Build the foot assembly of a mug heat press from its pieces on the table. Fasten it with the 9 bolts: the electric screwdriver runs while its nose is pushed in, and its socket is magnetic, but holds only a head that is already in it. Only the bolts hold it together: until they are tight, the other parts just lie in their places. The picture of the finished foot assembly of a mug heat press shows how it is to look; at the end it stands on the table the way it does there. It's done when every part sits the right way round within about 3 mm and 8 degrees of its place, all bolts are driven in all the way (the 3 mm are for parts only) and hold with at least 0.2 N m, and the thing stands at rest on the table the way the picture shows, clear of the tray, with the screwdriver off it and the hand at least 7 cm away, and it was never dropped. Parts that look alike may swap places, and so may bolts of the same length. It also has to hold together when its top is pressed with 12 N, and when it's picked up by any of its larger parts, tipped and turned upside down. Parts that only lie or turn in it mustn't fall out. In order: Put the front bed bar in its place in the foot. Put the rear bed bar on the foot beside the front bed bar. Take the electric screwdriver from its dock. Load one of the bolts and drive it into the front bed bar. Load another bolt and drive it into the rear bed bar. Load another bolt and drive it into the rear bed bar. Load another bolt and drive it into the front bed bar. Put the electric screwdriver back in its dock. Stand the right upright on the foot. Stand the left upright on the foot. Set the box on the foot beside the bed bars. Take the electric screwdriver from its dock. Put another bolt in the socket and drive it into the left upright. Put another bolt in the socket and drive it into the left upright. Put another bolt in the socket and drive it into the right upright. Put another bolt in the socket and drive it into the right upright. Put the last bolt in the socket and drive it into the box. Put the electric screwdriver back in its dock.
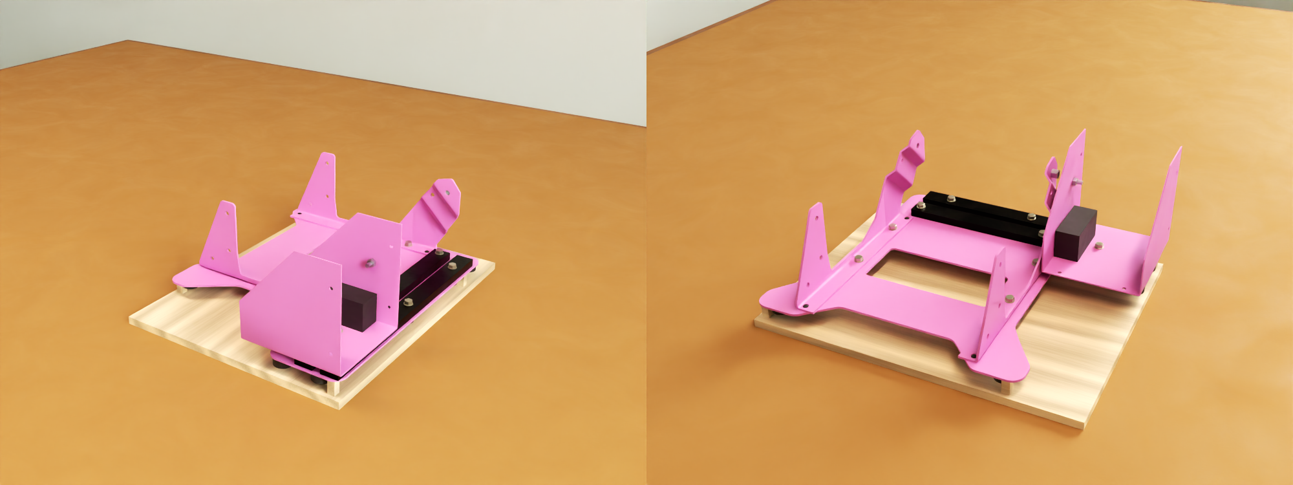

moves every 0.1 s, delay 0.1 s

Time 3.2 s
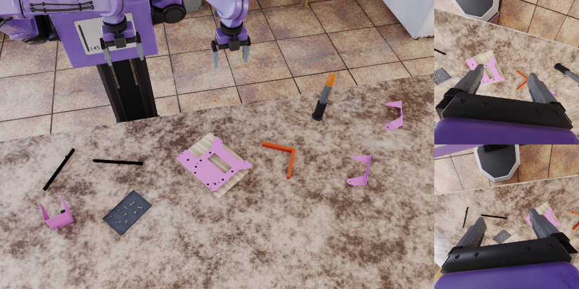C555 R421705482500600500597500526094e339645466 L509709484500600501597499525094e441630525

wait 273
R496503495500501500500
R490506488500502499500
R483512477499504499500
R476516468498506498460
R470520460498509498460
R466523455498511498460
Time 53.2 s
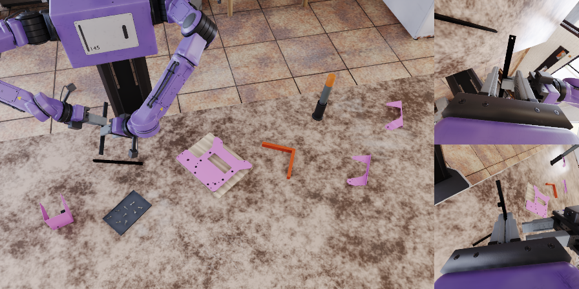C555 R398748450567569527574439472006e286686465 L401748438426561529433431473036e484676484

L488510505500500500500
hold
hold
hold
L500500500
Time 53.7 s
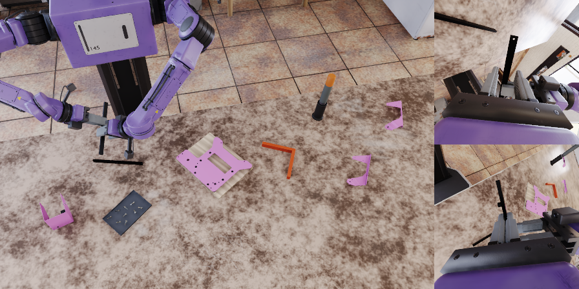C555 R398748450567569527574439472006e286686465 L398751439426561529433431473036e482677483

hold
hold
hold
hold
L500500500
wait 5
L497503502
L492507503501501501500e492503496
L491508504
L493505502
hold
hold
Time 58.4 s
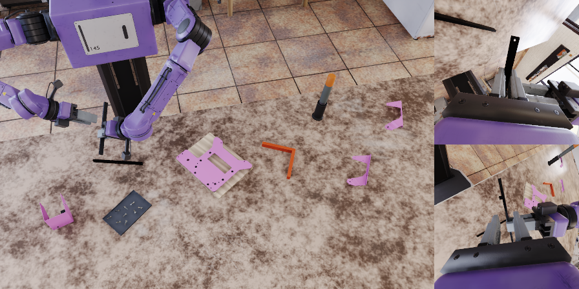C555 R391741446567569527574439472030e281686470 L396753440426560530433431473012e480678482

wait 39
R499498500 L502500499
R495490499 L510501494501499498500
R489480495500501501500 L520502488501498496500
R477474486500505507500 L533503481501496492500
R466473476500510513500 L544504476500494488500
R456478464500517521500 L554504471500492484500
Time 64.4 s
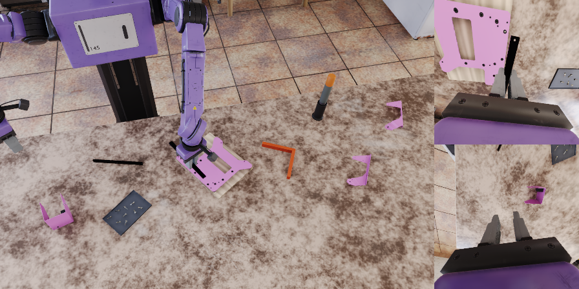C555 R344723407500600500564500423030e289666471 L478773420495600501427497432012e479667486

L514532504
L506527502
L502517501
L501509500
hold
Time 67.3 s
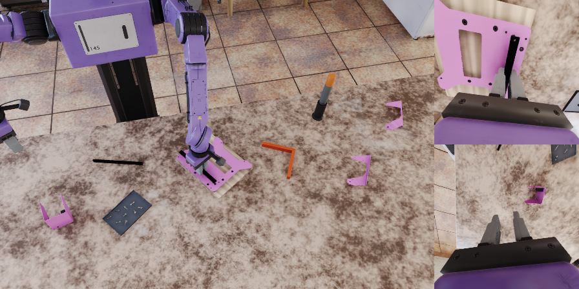C555 R344723407500600500564500423030e289666471 L484786422500600500429500429012e479674483

L502506499
L502506499
L503505500
L502504501
R501500499
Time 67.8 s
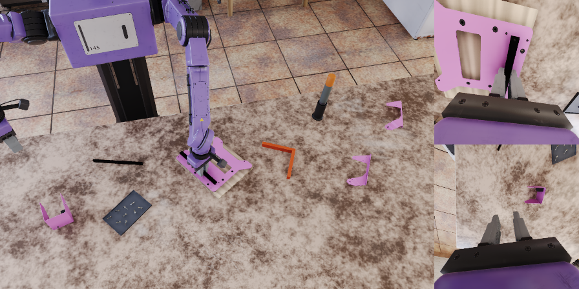C555 R344723407500600500564500423030e289666471 L484787421498600501429499429012e480676483

L501502501
L500503501
L499503501
hold
L498504500
hold
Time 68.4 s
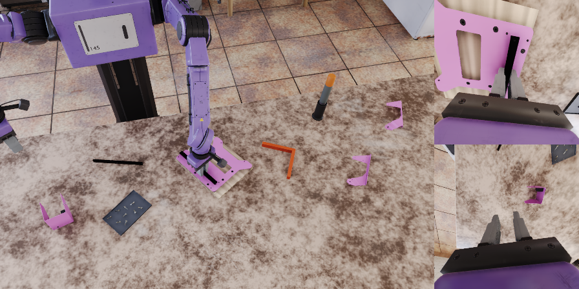C555 R344723407500600500564500423030e289666471 L484787421499600500429499429012e480675483

L499504499
L499503499
L500503498
L501503498499499499500
hold
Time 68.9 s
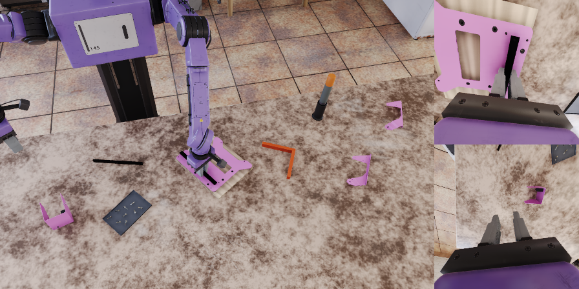C555 R344723407500600500564500423030e289666471 L484787421499600501429500430012e480676483

L502503499
L502503499
L501504500
hold
L500503500
hold
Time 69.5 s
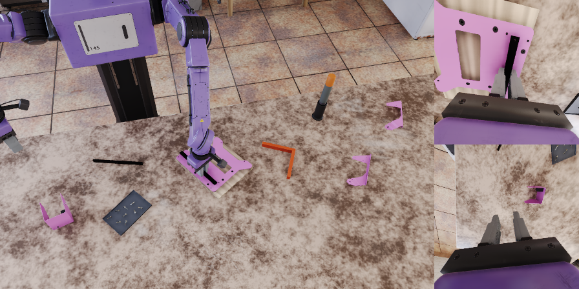C555 R344723407500600500564500423030e289666471 L484787421498600501430500429012e480676483

hold
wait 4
Le515504505
hold
hold
hold
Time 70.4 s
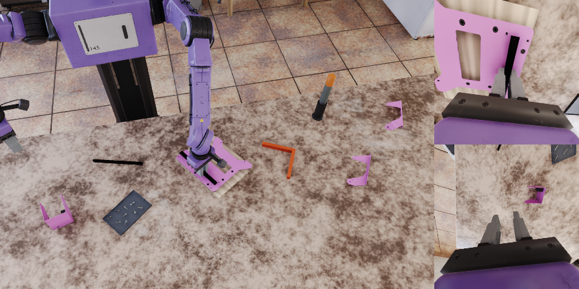C555 R344723407500600500564500423030e289666471 L484787421499600501429500429012e484677484

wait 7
L501503500
L501503500499501499500
L501504500
L502504499
hold
hold
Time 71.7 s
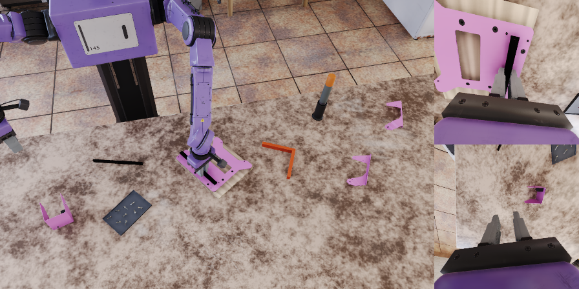C555 R344723407500600500564500423030e289666471 L484787421498600501429499429012e484678484

hold
L501504500
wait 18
L502503500
L502504500
hold
hold
hold
hold
hold
hold
hold
hold
hold
hold
Le504503501
hold
hold
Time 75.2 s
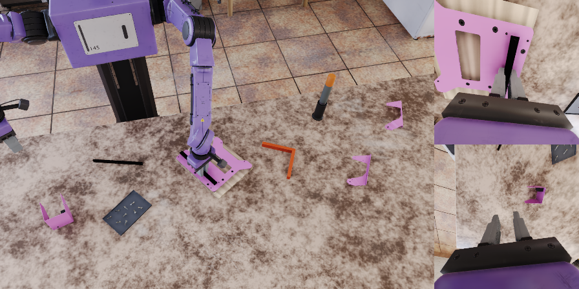C555 R344723407500600500564500423030e289666471 L484787421499600501429500429012e485678484

hold
hold
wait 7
L501503500
L502502500499500499515
L502502500499500499507
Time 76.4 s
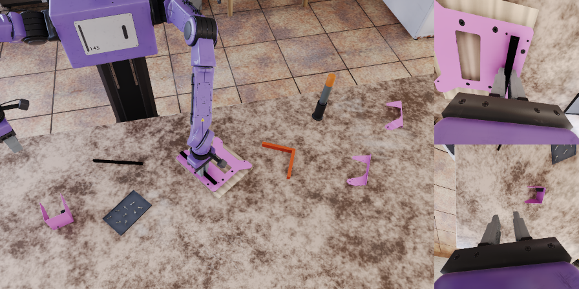C555 R344723407500600500564500423030e289666471 L484787421499600500429499429021e486678485

L502502500
hold
hold
L500496500
L500488500
L500478500
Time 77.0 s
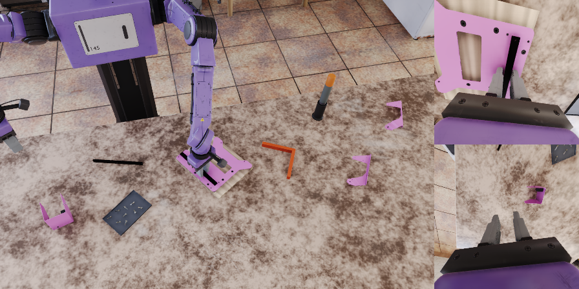C555 R344723407500600500564500423030e289666471 L484787421500600500429500429019e485677485

L500470500
L500467500
L500467500500500500524
L500470500
L500474500
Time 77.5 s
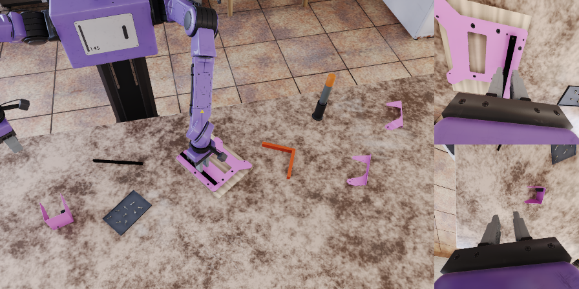C555 R344723407500600500564500423030e289666471 L484776421500600499429499429037e486669488

L500482500
L500490500
hold
hold
hold
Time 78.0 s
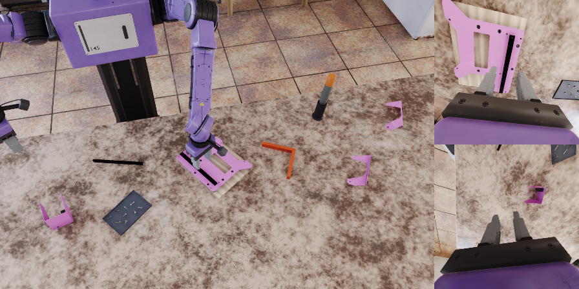C555 R344723407500600500564500423030e289666471 L485770421500600500429499429043e486666490

hold
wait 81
L500498500
L499490500500498501500
L498479501500495502500
L493470502499486505500
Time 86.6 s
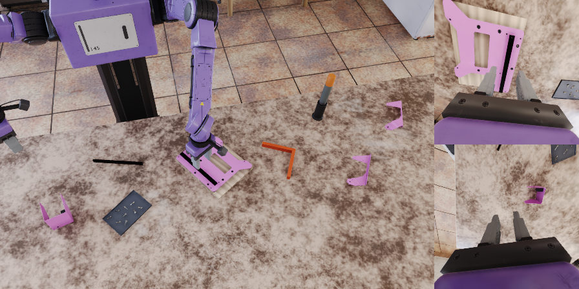C555 R344723407500600500564500423030e289666471 L484769421499600500430499429043e486666490

L488465504498476508500
L483464505498467511500
L480466507498462513500
L479471508500460514500
L478476508502459514500
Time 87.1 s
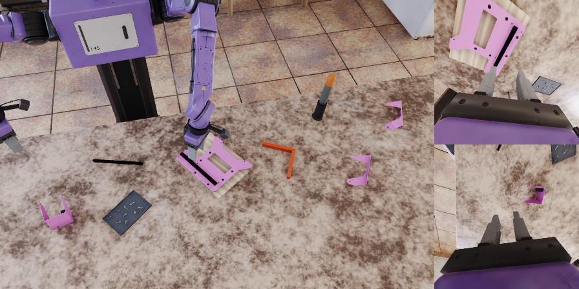C555 R344723407500600500564500423030e289666471 L478754423487599493466489406043e487655498

L478480508503459514500
L478484509504459514500
L479486509505460514500
L479487509506460514500
L480488508507460514500
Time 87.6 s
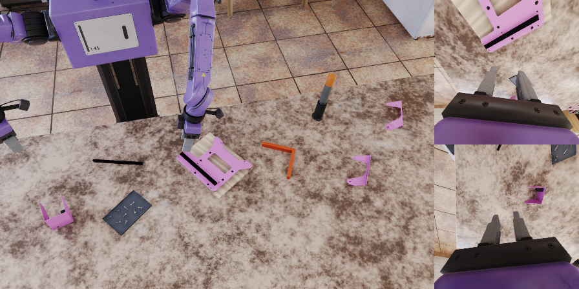C555 R344723407500600500564500423030e289666471 L470748427474596487518492402043e486649503

L481489507508460514500
L482491507508460515500
L483491506508460515500e493487510
L484492507509460516500
L484493507509461516500
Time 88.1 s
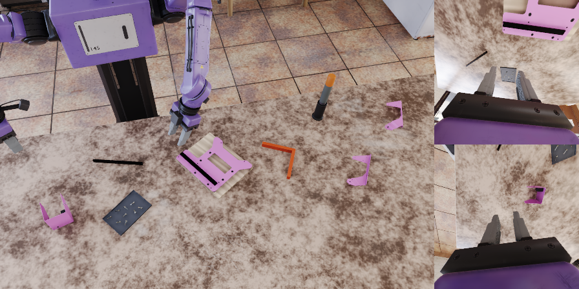C555 R344723407500600500564500423030e289666471 L462744430464591479571512431043e483643508

L484493507509461516500
L484494506510462516500
L484493505510462517500
L485493505510462517500
L485493505510462518500
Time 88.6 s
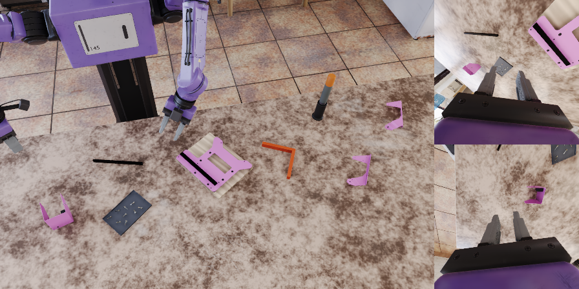C555 R344723407500600500564500423030e289666471 L456741432458586470590534474043e481640511

L486493505511462518500
L486494506511462518500e495492510
L486494506511463519500
L485495506511463519500
L485495505510463520500
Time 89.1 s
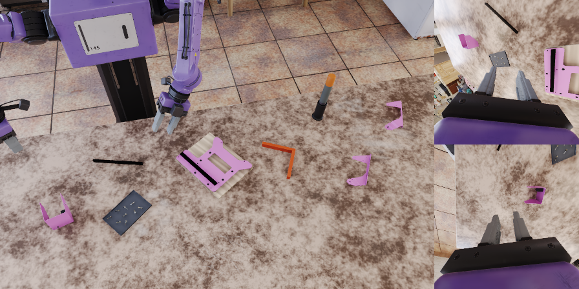C555 R344723407500600500564500423030e289666471 L449739434456580459576558531043e480636516

L485496504510463520500
L485496505510464521500
L485497505510464522500
L485497505510465522500
L484498505510465523500
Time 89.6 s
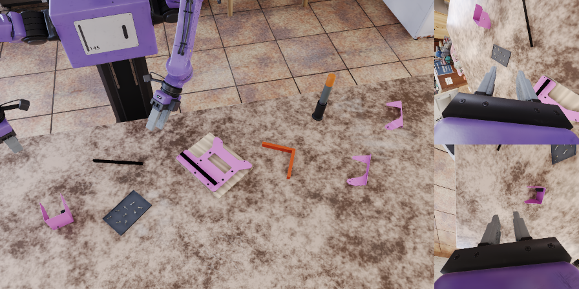C555 R344723407500600500564500423030e289666471 L443737435457574448531566568043e485637520

L483499505510465523500
L484501506510465524500
L485501506510466524500
L487501506509466525500
L487501505508466525500
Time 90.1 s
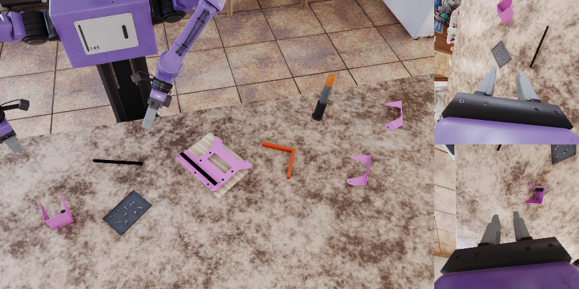C555 R344723407500600500564500423030e289666471 L437737437461569439480558579043e505651522

L486502504508466526500
L485504504508466527500
L484506504507467527500
L483507505507467528500
L481508505506468528500
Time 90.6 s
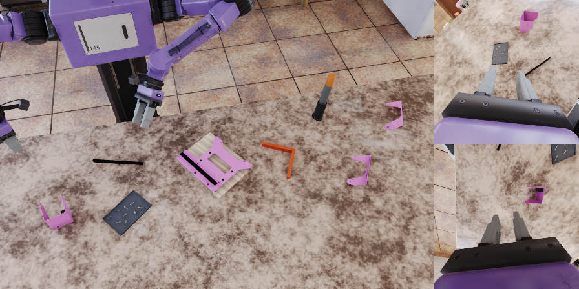C555 R344723407500600500564500423030e289666471 L431739439469563429425529559043e516673516

L480509505506468529500
L479512505506468530500
L479514506506469531500
L480516506506469531500
L481518506505470531500
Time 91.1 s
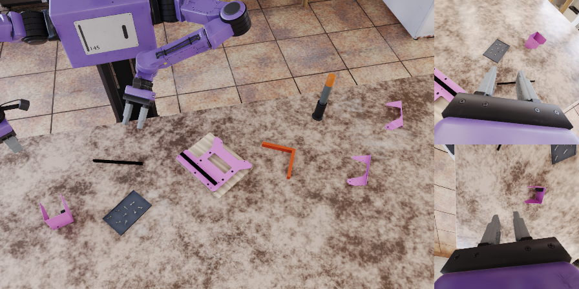C555 R344723407500600500564500423030e289666471 L423744441476558423403489522043e513685505

L481521505505470531500
L482525505504471532500
L482527505504471533500
L484530504504472533500
L485531504504472533500
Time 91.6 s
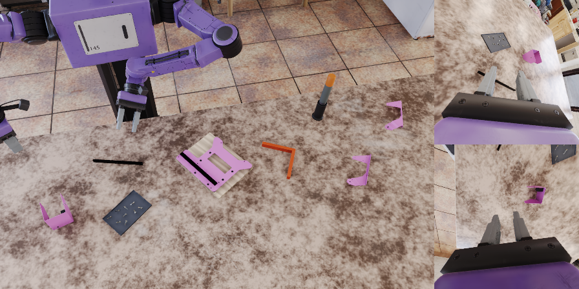C555 R344723407500600500564500423030e289666471 L416753443483555418417447482043e506700495

L486533504504473533500
L486535504504473533500
L487536504504473533500
L488536504505473532500
L490536504505474530500
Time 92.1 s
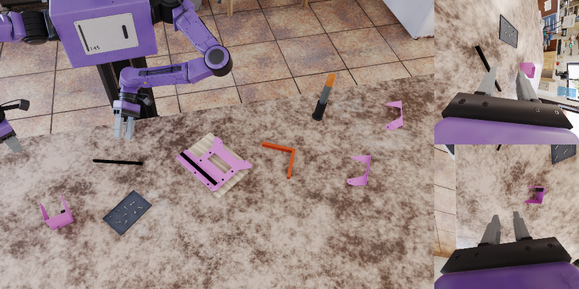C555 R344723407500600500564500423030e289666471 L411766444489553416455422456043e500715493

L492533503505477526500
L494531503504481521500
L497529503503487514500
L498527502
L500520501501497503500
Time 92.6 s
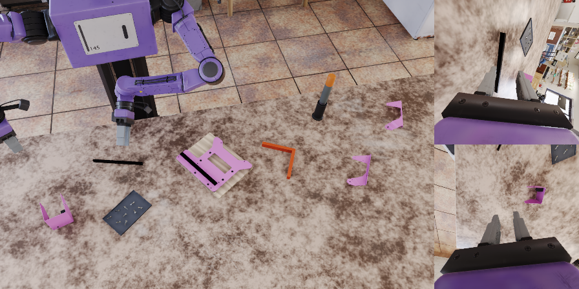C555 R344723407500600500564500423030e289666471 L408780445495556417496417444043e493732496

hold
hold
hold
hold
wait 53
L500500500501500500486
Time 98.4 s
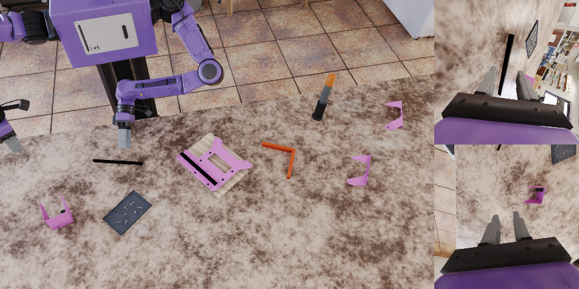C555 R344723407500600500564500423030e289666471 L408783446495556418497417444043e493733497

L500501496506500500500
L501502491512500499500
L501502487518500499500
L500502486523500498500
L499502488526500499500
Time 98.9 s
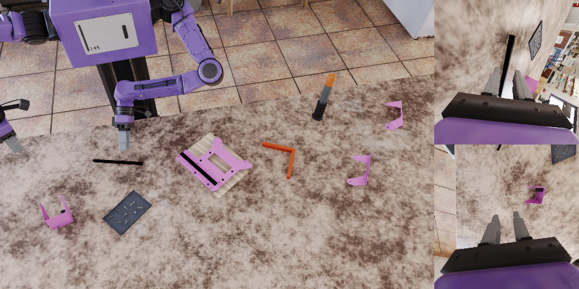C555 R344723407500600500564500423030e289666471 L409783443496566425496425434029e492731495

L499502491527500499500
L499502493527500499500
L499501494527500499500
L499502494527500499500
L500502493527500499500
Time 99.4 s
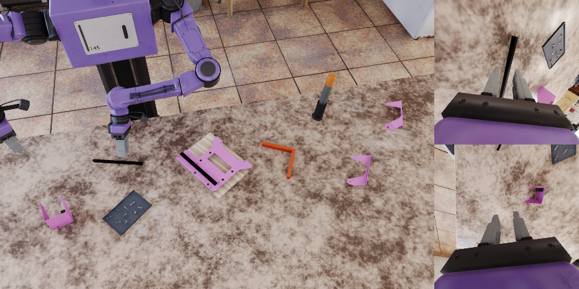C555 R344723407500600500564500423030e289666471 L408784439498589454495454411029e488727490

L500504493527500499500
L500505492527500499500
L500508492525500499500
L500511493522500499500
L500515496515500499500
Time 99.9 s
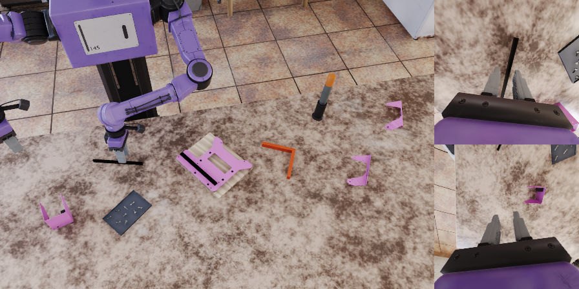C555 R344723407500600500564500423030e289666471 L408787436500599489495489401029e479725485

L500516497
L501513499
hold
hold
hold
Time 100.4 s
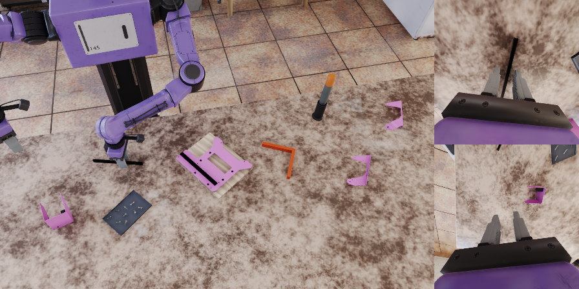C555 R344723407500600500564500423030e289666471 L408792435501600499495499400029e475726484

L500500500
L500500500500500500470
hold
hold
hold
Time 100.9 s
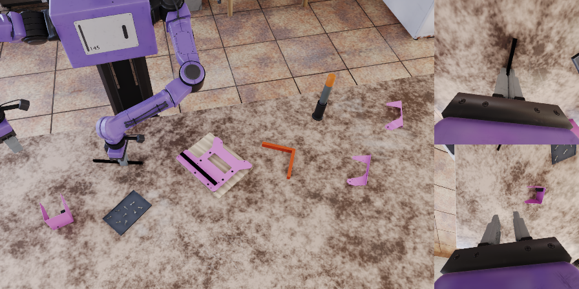C555 R344723407500600500564500423030e289666471 L409792435501600499495499400005e475726484

L500496500
L500488500
L499478500
L499471500
L499468501
L500470501
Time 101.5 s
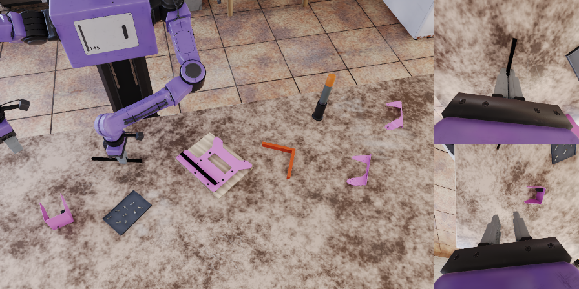C555 R344723407500600500564500423030e289666471 L408785435501600499495499400005e477722483

L500476501
L500485500
hold
hold
hold
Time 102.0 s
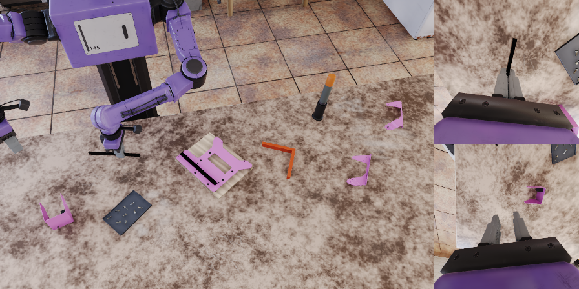C555 R344723407500600500564500423030e289666471 L408778435501600499495499400005e477719482

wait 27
R502500500 L502500501 B501500506
R508500498500498500500 L506500501500498500500 B503500518
R519500494500496500500 L516500502500496500500 B506500534
R533500490500494500500 L526500504500494501500 B509500549
R542500490500493500500 L532500506500492501500 B511501561
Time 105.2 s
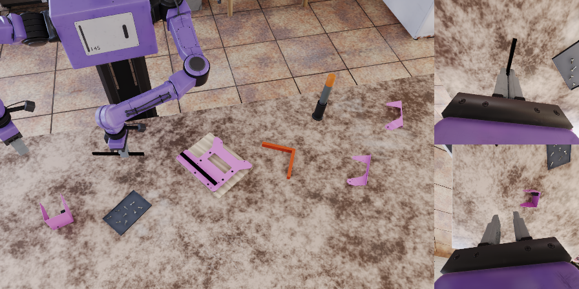C555 R352723404501600500569499427030e294666464 L414778435501600499501499400005e482719485

R544500492500492500500 L532501509500492501500 B513501570
R539500497500493500500 L528500511500493500500 B514501576
R529499500500494500500 L520499511500494500500 B514501578
R520499501 L513499508 B514501577
R510499501 B513501573
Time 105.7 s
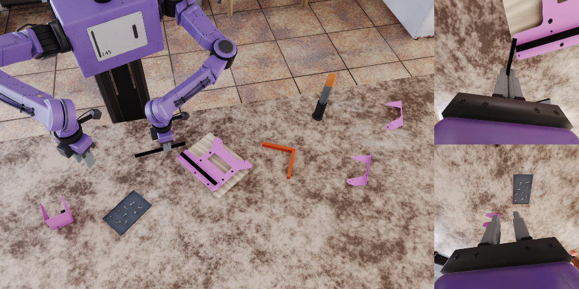C555 R412724393500600500590500457030e341663429 L458778445501600499537498407005e508719516

R500500500 L500500500501500500500 B512501565
R489500498500502499500 L494500495501502500500 B510501555
R478499496500504499500 L487499490500504499500 B508500541
R468499493500506499500 L480499484500506499500 B505500526
R460500490500507500500 L476499480500508499500
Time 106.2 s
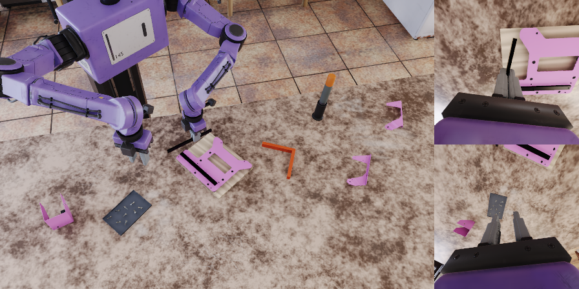C555 R442723394500600500597500474030e361663418 L478778454500600500554499416005e513719530

R457500489500508500500 L474499478500508500500
R461500491500507500500 L476499481499507500500
R472500494500506500500 L483499487499505500500
R485500497 L491500493
R494500499 L496500497
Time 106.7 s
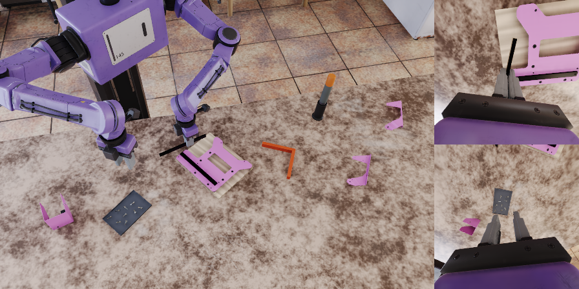C555 R429723391501600500594499466030e349666418 L470778447501600499546499411005e507719523

R497500500 L499500498500501500500
L499500499
hold
hold
hold
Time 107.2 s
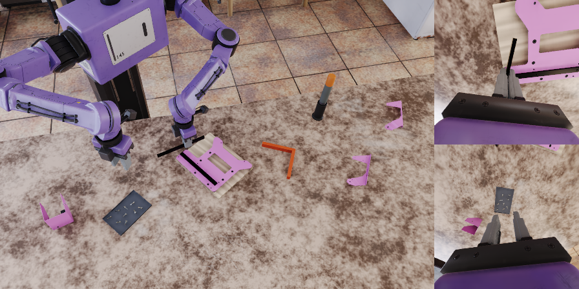C555 R428724390500600500594500465030e348666418 L470778447501600499545499411005e506719522

hold
hold
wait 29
L500499500
R507503504500504500500 L500491500
R516506508500508499500 L501481500500499501500
